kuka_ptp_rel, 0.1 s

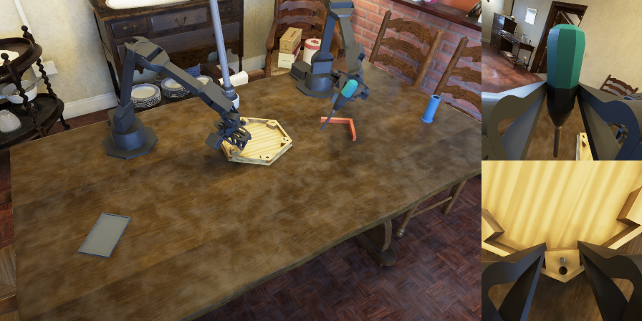R joints 45 19 101 17 54 -74, 336 -128 801, -9 24 -97, 94 33 0, 39. L joints 19 6 118 131 47 60, 504 193 1017, 60 -80 2, -75 -55 36, 34. Camera 1238 -594 1619, -66 35 -66, 47 88 0

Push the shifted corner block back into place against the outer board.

R: PTP_REL {A1 -0.12, A2 0.10, A3 -0.07, A4 0.37, A5 0.20, A6 -1.04}
R: GRIP(29.5)
L: GRIP(23.5)
